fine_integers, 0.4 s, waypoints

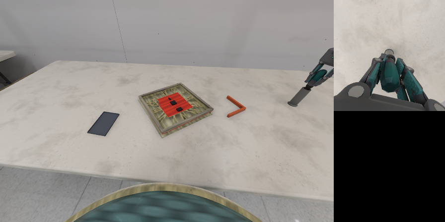R 779 -691 924, -3 4 -100, 84 54 0, 27. Base. Head 6 44. Camera 132 8 1259, 71 8 -70, 11 -99 0
77880,-69051,92394,-14856,-27155,-359,2697,0,0,0,1090,7754

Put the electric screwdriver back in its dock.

77908,-69102,91529,-14774,-27266,-313,129,14,2,0,1035,7764
